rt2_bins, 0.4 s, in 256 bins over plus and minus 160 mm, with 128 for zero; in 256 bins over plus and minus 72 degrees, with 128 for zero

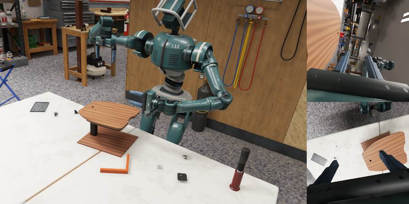R 365 -264 426, 0 0 -100, 0 100 0, 110. L 499 36 309, 11 -99 0, 0 0 100, 44. Base. Camera 1437 683 808, -80 -44 -41, -52 85 10

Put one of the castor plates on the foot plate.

0 128 128 128 128 128 128 0 128 128 128 128 128 128 153 196 94 128
